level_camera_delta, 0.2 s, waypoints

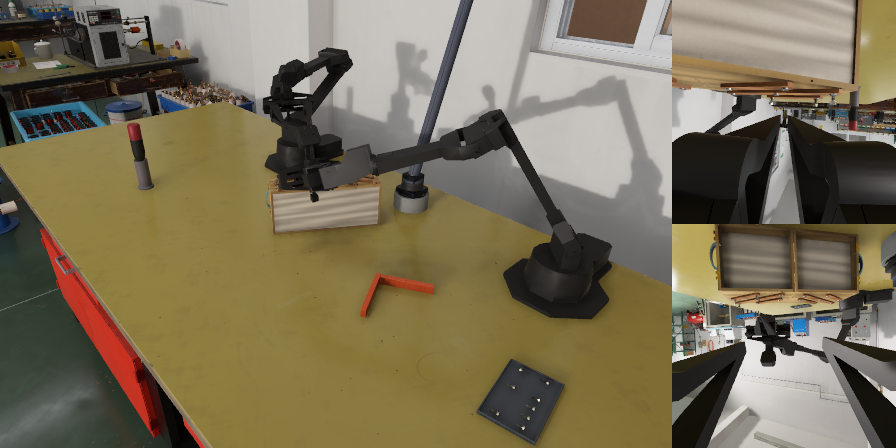R -108 442 1325, 32 32 -89, 94 2 35, 66. L -92 502 1095, -39 38 84, -90 1 -43, 6. Camera 664, 0 50 86, 100 -1 0

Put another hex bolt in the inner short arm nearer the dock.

L501502501501500498494
